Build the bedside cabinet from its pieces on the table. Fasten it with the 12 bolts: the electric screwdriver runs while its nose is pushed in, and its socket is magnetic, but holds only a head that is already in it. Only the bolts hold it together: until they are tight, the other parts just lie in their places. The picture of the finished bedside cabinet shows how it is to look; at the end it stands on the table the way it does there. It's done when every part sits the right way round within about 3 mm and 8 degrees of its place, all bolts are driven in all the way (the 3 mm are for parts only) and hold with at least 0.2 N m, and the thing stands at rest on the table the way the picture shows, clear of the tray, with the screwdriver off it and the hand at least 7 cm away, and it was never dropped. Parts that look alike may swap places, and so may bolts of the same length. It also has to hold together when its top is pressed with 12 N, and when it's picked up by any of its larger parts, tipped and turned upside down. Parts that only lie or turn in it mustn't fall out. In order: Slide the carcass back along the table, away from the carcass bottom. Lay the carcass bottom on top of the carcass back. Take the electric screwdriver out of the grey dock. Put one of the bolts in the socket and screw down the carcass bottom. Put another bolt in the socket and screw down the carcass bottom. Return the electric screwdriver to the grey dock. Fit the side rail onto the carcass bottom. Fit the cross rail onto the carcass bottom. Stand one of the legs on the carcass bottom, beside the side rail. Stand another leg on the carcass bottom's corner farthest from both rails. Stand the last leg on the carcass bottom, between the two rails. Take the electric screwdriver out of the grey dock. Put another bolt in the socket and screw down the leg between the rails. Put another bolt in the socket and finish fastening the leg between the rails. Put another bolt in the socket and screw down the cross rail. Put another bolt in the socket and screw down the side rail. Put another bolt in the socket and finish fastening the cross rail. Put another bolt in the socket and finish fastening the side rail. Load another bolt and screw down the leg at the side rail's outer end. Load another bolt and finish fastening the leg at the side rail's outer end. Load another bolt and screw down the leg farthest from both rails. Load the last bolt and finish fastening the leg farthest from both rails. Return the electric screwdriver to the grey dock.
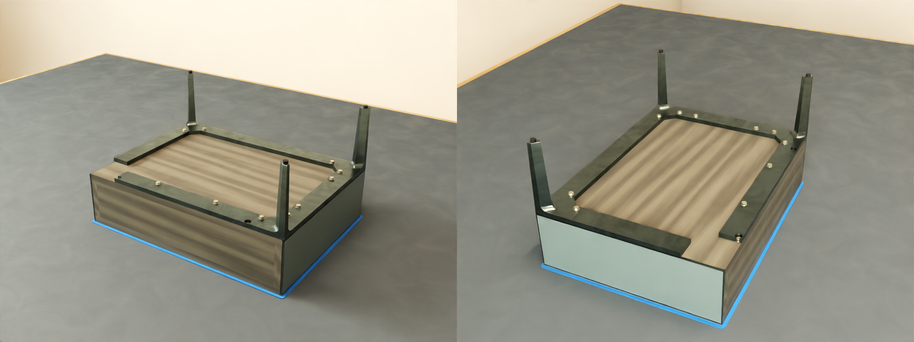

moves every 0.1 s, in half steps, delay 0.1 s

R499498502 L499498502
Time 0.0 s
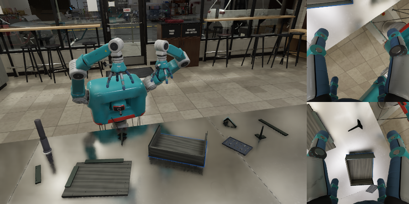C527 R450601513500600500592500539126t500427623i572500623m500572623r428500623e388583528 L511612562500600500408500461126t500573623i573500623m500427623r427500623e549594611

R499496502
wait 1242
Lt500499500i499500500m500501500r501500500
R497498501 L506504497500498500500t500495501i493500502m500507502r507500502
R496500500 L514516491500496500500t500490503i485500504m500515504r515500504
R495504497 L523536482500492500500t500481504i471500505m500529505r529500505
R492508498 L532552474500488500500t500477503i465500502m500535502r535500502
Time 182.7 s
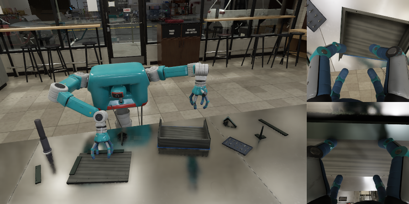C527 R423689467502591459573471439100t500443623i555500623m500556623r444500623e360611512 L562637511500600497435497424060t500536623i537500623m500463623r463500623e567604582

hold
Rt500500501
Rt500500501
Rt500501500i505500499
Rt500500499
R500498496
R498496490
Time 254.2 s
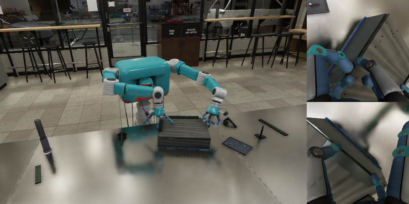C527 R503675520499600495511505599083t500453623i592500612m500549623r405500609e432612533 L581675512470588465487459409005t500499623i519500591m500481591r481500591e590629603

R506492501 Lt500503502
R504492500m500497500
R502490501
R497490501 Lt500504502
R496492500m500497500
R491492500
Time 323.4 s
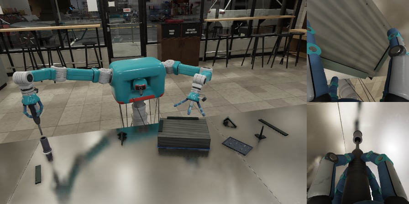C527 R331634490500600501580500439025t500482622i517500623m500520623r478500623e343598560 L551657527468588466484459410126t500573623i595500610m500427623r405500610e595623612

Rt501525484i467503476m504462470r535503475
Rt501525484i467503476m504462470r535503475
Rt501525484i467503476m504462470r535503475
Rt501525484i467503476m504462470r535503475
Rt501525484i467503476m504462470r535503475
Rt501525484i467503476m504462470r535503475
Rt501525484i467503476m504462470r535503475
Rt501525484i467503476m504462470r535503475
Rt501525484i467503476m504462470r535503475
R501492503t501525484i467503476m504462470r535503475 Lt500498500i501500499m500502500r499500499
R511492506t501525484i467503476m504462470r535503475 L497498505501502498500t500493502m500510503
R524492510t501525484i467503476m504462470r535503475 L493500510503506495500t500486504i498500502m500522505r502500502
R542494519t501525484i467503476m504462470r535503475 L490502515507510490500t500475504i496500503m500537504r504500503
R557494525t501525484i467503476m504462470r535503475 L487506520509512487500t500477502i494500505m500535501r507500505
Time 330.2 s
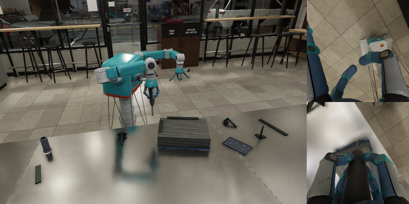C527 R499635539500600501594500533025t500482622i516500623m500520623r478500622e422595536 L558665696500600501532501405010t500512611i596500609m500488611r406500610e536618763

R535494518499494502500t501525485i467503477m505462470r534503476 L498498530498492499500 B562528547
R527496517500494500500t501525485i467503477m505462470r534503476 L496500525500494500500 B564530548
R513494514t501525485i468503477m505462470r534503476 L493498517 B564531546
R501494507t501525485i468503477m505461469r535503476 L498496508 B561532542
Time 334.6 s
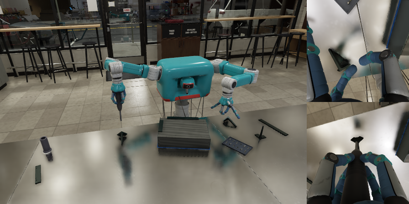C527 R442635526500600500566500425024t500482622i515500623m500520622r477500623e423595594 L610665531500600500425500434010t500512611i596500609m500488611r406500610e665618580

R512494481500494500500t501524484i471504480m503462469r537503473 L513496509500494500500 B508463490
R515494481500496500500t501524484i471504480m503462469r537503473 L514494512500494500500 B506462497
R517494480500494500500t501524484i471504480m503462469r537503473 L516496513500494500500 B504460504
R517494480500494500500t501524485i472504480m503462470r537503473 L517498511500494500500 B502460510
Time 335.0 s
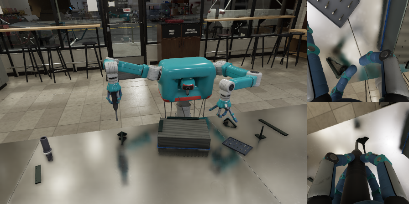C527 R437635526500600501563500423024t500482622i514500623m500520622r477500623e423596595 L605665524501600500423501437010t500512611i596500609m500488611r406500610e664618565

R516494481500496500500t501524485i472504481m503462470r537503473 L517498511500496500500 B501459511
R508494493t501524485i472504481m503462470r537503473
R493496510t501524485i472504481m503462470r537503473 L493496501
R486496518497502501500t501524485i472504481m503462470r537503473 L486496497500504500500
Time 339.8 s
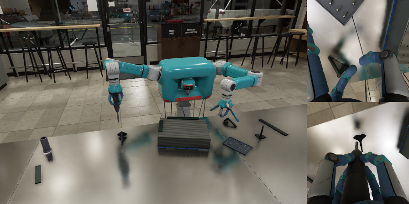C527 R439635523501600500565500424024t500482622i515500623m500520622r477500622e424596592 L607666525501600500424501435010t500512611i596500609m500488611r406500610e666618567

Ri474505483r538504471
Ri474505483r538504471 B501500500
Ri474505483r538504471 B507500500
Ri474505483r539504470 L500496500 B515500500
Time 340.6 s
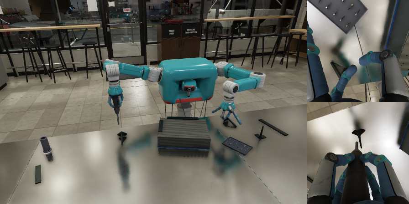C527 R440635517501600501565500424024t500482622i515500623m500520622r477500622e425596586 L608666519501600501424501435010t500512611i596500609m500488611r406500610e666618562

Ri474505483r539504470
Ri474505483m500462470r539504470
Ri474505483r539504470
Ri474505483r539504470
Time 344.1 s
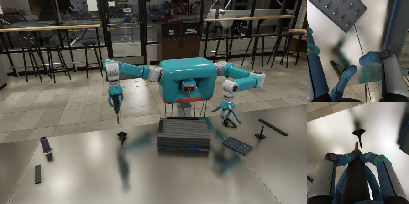C527 R440635517501600500565500424024t500482622i515500623m500520622r477500622e425596586 L608666519501600500424501435010t500512611i596500609m500488611r406500610e666618561

Ri476506484m498463471r539504470
Ri476506484m498463471r539504470
Ri476506485m498462471r539504470
Ri476506484m498462470r539504469
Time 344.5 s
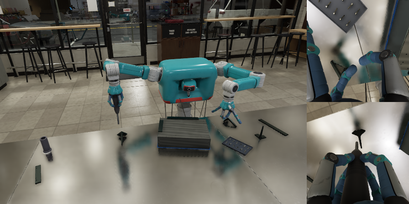C527 R440635517501600500565500424024t500482622i515500623m500520622r477500622e425596586 L608666519501600500424501435010t500512611i596500609m500488611r406500610e666618561

Ri476506484m498462470r539504469
Ri476506485m498463471r539504470
Ri476506484m498463471r539504469
Ri476506485m498463471r539504470
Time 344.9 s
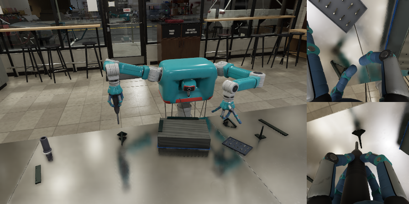C527 R440635517501600500565500424024t500482622i515500623m500520622r477500622e425596586 L608666519501600500424501435010t500512611i596500609m500488611r406500610e666618561

Ri476506485m498462471r539504470
Ri476506485m498462471r539504470
Ri476506485m497462471r539504470
Ri476506485m497463471r539504470
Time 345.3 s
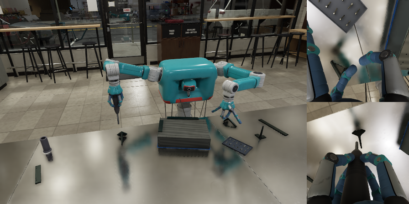C527 R440635517501600500565500424024t500482622i515500623m500520622r477500622e425596586 L608666519501600500424501435010t500512611i596500609m500488611r406500610e666618561

Ri476506485m497463471r539504470
Ri476506485m497462471r539504470
Ri476506485m497462471r539504470
Ri476506485m497462471r539504470
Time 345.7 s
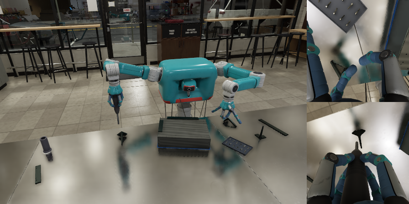C527 R440635517501600500565500424024t500482622i515500623m500520622r477500622e425596586 L608666519501600500424501435010t500512611i596500609m500488611r406500610e666618561

Ri476506485m497463471r539504470
Ri476506485m497463471r539504470 L506502497
Rt499523485i476506485m497462470r539504469 L515506488
Rt499523485i476506485m497462470r539504469 L529516475500498500500
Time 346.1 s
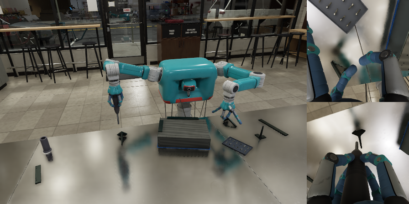C527 R440635517501600500565500424024t500482622i515500623m500520622r477500622e425596586 L610667518501600500424501435010t500512611i596500609m500488611r406500610e667619562

Rt499523485i476506485m497462470r539504469 L543524461500496500500
Rt499523485i476506485m497463471r539504469 L554528453
Rt499523485i476506485m497463471r539504469 L560532450500496500500
Rt499523486i477506486m497462471r539504470 L561532453
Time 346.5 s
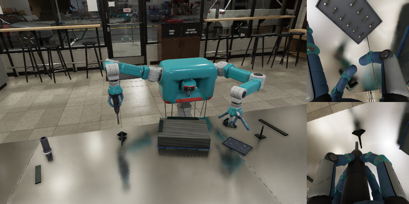C527 R440635517501600500565500424024t500482622i515500623m500520622r477500622e425596586 L621674508501600501426501433010t500512611i596500609m500488611r406500610e668622562

Ri477506485m497462470r539504469 L553530458498496499500
Rt499523485i477506485m497462470r539504469 L541522469
Rt499523486i477506486m497463471r539504470 L526512480
Rt499523485i477506485m497463471r539504469 L514504491
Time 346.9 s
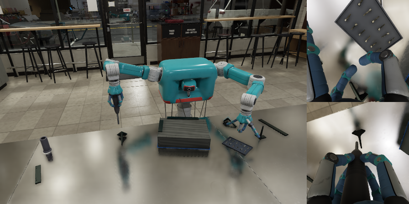C527 R440635517501600500565500424024t500482622i515500623m500520622r477500622e425596586 L630679501501600501427501432010t500512611i596500609m500488611r406500610e668624562

Rt499523486i477506486m497463471r539504470 L504498497
Rt499523486i477506486m497462471r539504470
Rt499523486i477506486m497462471r539504470
Rt499523486i477506486m496462471r539504470
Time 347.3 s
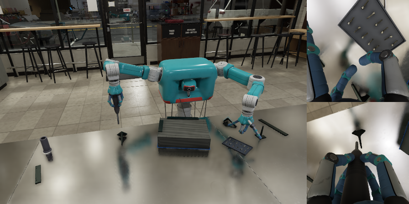C527 R440635517501600500565500424024t500482622i515500623m500520622r477500622e425596586 L631680500501600500427501432010t500512611i596500609m500488611r406500610e667625562

Rt499523486i477506486m496463471r539504470
Rt499523486i477506486m496463471r539504470
Rt499523486i477506486m496462471r539504470
Rt499523486i477506486m496462471r539504470
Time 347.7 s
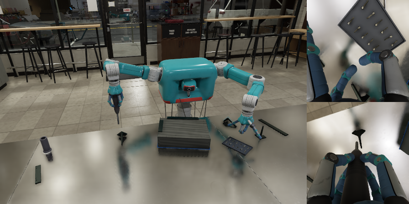C527 R440635517501600500565500424024t500482622i515500623m500520622r477500622e425596586 L631680500501600500427501432010t500512611i596500609m500488611r406500610e667625562

Rt499523486i477506486m496462471r539504469
Rt499523486i477506486m496463471r539504469
Rt499523486i477506486m496463471r539504469
Rt499523486i477506486m496463471r539504469
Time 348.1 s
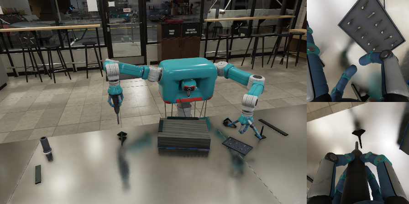C527 R440635517501600500565500424024t500482622i515500623m500520622r477500622e425596586 L631680500501600500427501432010t500512611i596500609m500488611r406500610e667625562

Rt499523486i477506486m496462471r539504469
Rt499523486i477506486m496462471r539504469
Rt499523486i477506486m496463471r539504469
Rt499523486i477506486m496463471r539504469
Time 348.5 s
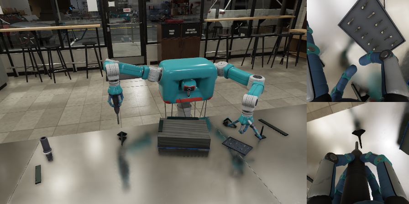C527 R440635517501600500565500424024t500482622i515500623m500520622r477500622e425596586 L631680500501600500427501432010t500512611i596500609m500488611r406500610e667625562

Rt499523486i477506486m496463471r539504469
Rt499523486i477506486m496462471r539504469
Rt499523486i478506486m496462471r539504469
Rt499523486i478506486m496463471r539504469
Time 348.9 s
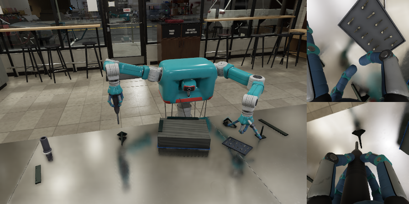C527 R440635517501600500565500424024t500482622i515500623m500520622r477500622e425596586 L631680500501600500427501432010t500512611i596500609m500488611r406500610e667625562

Rt499523486i478506486m496463471r539504469
Rt499523486i478506486m496463471r539504469
Rt499523486i478506486m496463471r539504469
Rt499523486i478506486m496463471r539504469
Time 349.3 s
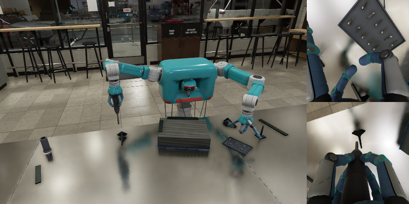C527 R440635517501600500565500424024t500482622i515500623m500520622r477500622e425596586 L631680500501600500427501432010t500512611i596500609m500488611r406500610e667625562

Rt499523486i478506487m496463471r539504469
Rt499523486i478506487m495463471r539504469
Rt499523486i478506487m495463471r539504469
Rt499523486i478506487m495463471r539504469
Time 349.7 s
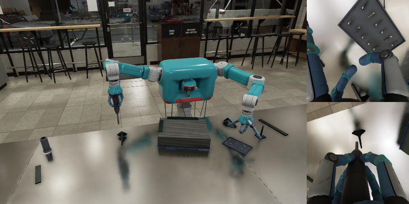C527 R440635517501600500565500424024t500482622i515500623m500520622r477500622e425596586 L631680500501600500427501432010t500512611i596500609m500488611r406500610e667625562

Rt499523486i478506487m495463471r539504469
Rt499523486i478506487m495463471r539504469
Rt499523486i478506487m495463471r539504469
Rt499523486i478506487m495463471r539504469
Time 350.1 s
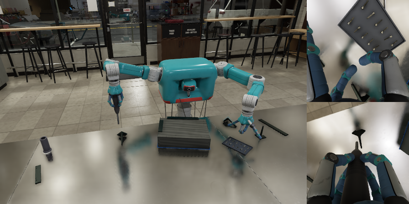C527 R440635517501600500565500424024t500482622i515500623m500520622r477500622e425596586 L631680500501600500427501432010t500512611i596500609m500488611r406500610e667625562

Rt499523486i478506487m495463471r539504469
Rt499523486i478506487m495463471r539504469
Rt499523486i478506487m495463471r539504469
Rt499523486i478506487m495463471r539504469
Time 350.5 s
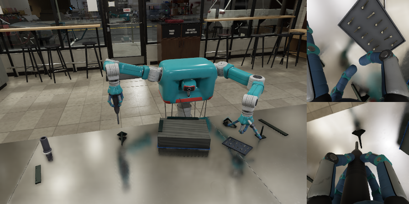C527 R440635517501600500565500424024t500482622i515500623m500520622r477500622e425596586 L631680500501600500427501432010t500512611i596500609m500488611r406500610e667625562

Rt499523486i478506487m495463471r539504469
Rt499523486i478506487m495463471r539504469
Rt499523486i478506487m495463471r539504469
Rt499523486i478506487m495463471r539504469 L499498502
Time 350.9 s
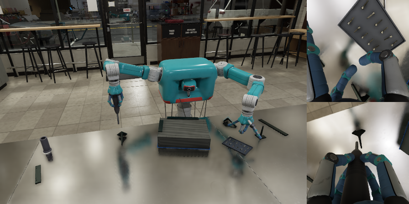C527 R440635517501600500565500424024t500482622i515500623m500520622r477500622e425596586 L631680500501600500427501432010t500512611i596500609m500488611r406500610e667625562

Rt499523486i479506487m495463471r539504469 L499506502
Rt499523486i479506487m495463471r539504469 L497516501499500502500
Rt499523486i479506487m495463471r539504469 L496536498
Rt499523486i479506487m495463471r539504469 L497552496500502500500
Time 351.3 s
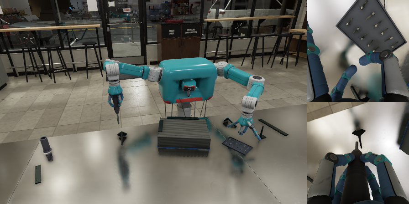C527 R440635517501600500565500424024t500482622i515500623m500520622r477500622e425596586 L630685499500600500427500432010t500512611i596500609m500488611r406500610e667627562

Rt499523486i479506487m495463471r539504469 L498552499
Rt499523486i479506487m495463471r539504469 L497542501
Rt499523486i479506487m495463471r539504469 L499528502
Rt499523486i479506487m495463471r539504469 L501516503
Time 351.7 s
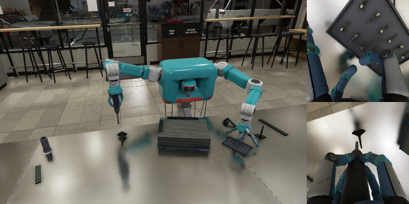C527 R440635517501600500565500424024t500482622i515500623m500520622r477500622e425596586 L630694499500600500426500433010t500512611i596500609m500488611r406500610e665632562

Rt499523486i479506487m495463471r539504469 L502506501
Rt499523486i479506487m494463471r539504469
Rt499523486i479506488m494463471r539504469
Rt499523486i479506488m494463471r539504469
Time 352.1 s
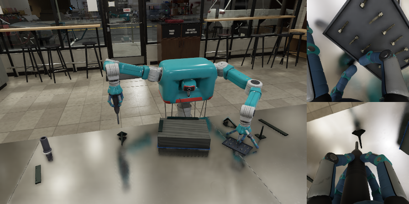C527 R440635517501600500565500424024t500482622i515500623m500520622r477500622e425596586 L630696499500600500426500433010t500512611i596500609m500488611r406500610e665633562

Rt499523486i479506488m494463471r539504469
Rt499523486i479506488m494463471r539504469
Rt499523486i479506488m494463471r539504469
Rt499523486i479506488m494463471r539504469
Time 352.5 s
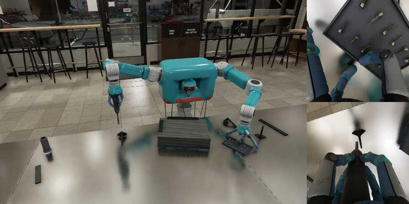C527 R440635517501600500565500424024t500482622i515500623m500520622r477500622e425596586 L630696499500600500426500433010t500512611i596500609m500488611r406500610e665633562

Rt499523486i479506488m494463471r539504469
Rt499523486i479506488m494463471r539504469 L499498502
Rt499523486i479506488m494463471r539504469 L499500502
Rt499523486i479506488m494463471r539504469 L499502502
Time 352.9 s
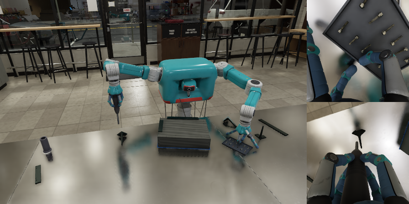C527 R440635517501600500565500424024t500482622i515500623m500520622r477500622e425596586 L630696499500600500426500433010t500512611i596500609m500488611r406500610e664633562

Rt499523486i479506488m494463471r539504469 L500502500
Rt499523486i479506488m494463471r539504469
Rt498523486i479506488m494463471r539504469 L501500503
Rt498523486i480506488m494463471r539504469
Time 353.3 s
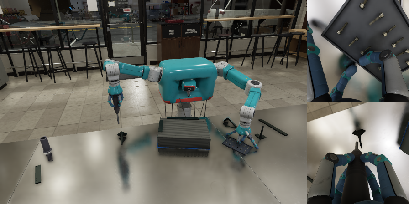C527 R440635517501600500565500424024t500482622i515500623m500520622r477500622e425596586 L630697499500600500426500433010t500512611i596500609m500488611r406500610e664634561

Rt498523486i480506488m494463471r539504469 L501500503
Rt498522486i480506488m494463471r539504469 L501502503t500500501
Rt498522486i480506488m494463471r539504469 L500504504
Rt498522486i480506488m494463471r539504469 L501498503
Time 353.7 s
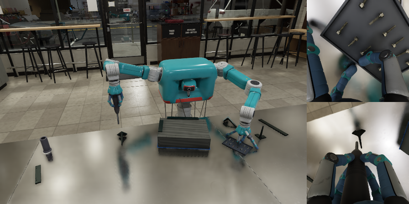C527 R440635517501600500565500424024t500482622i515500623m500520622r477500622e425596586 L630698499500600500426500433009t500511610i596500609m500488611r406500610e664634562

Rt498523486i480506488m494463471r539504469 Lt500501502
Rt498523486i480506488m494463471r539504469
Rt498522486i480506488m494463471r539504468
Rt498522486i480506488m494463471r539504468 Lt500502502
Rt498522486i480506488m494463471r539504468
Rt498522486i480506488m494463471r539504469
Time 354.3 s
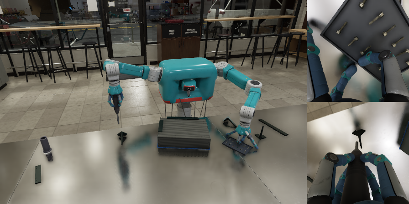C527 R440635517501600500565500424024t500482622i515500623m500520622r477500622e425596586 L630697499500600500426500433009t500511610i596500609m500488611r406500610e664634562

Rt498522486i480506488m494463471r539504469
Rt498522486i480506488m494463471r539504469 Lt500502503
Rt498522486i480506488m493463471r539504469
Rt498522486i480506488m493463471r539504469
Rt498522486i480506488m493463471r539504469
Rt498522487i480506489m493463472r539504469 Lt500503502
Rt498522487i480506489m493463472r539504469
Rt498522487i480506489m493463471r539504469 L503500504
Rt498522487i480506489m493463471r539504469 L502500505t500503503
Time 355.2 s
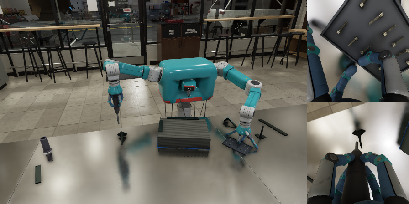C527 R440635517501600500565500424024t500482622i515500623m500520622r477500622e425596586 L630697499500600500426500433010t500511611i596500609m500488611r406500610e664634562

Rt498522486i480506488m493463471r539504469 L502502505
Rt498522486i480506488m493463471r539504469 L503502508500498500500
Rt498522486i480506488m493463471r539504469 L504502513500496500500
Rt498522487i480506489m493463471r539504469 L504502518500494500500t500502502
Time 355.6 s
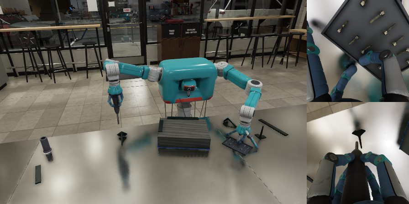C527 R440635517501600500565500424024t500482622i515500623m500520622r477500622e425596586 L630697500500600499427500432011t500512612i596500609m500488611r406500610e666634562

Rt498522487i480506489m493463471r539504469 L507502522503494499500
Rt498522487i480506489m493463471r539504469 L508504524503492499500t500500501
R501494503t498522487i480506489m493463472r539504469 L509506530503490499500
Rt498522487i481506489m493463472r539504469 L511508535503488499500t500495498
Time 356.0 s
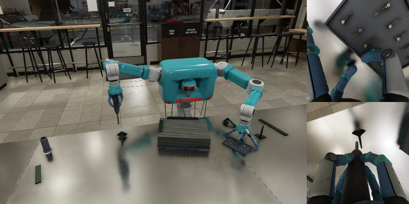C527 R440635517501600501565500424025t500482622i515500623m500520622r477500622e425596586 L631696502500600499431499428017t500519614i596500609m500488611r405500610e670633564

Rt498522487i481506489m493463471r539504469 L514510539503488499500t500491497
Rt498522487i481506489m493463471r539504469 L517514545504486497500t500488495
Rt498522487i481506489m493463471r539504469 L519514546505486498500t500485494
Rt498522487i481506489m493463472r539504469 L516512542504488500500t500487494
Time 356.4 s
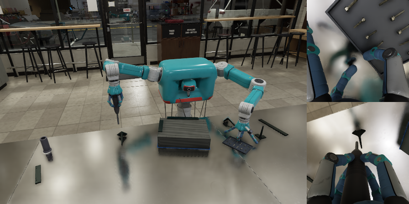C527 R440635517501600500565500424025t500482622i515500623m500520622r477500622e425596586 L632696509500600498438499422015t500517613i596500609m500488611r405500610e676633568

Rt498522487i481506489m493463472r539504469 L511508535503490499500t500490495
Rt498522487i481506489m493463471r539504469 L509504530503492499500t500492496
Rt498522487i481506489m493463471r539504469 L509502527503492499500
Rt498522487i481506489m493463471r539504469 L509502523501492498500t500496497
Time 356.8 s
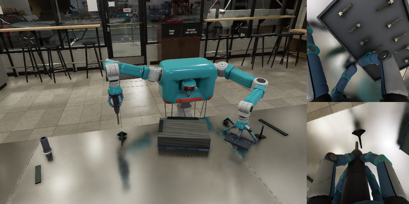C527 R440635517501600501565500424025t500482622i515500623m500520622r477500622e425596586 L634698515500600499443500418007t500509610i596500609m500488611r405500610e680634571

Rt498522487i481506489m493463472r539504469 L508502520t500497498
Rt498522487i481506489m493463472r539504469 L507502517502496501500t500498498
Rt498522487i481506489m493463471r539504469 L506502514t500498499
Rt498522487i481506489m493463471r539504469 L504502513503498499500t500498499
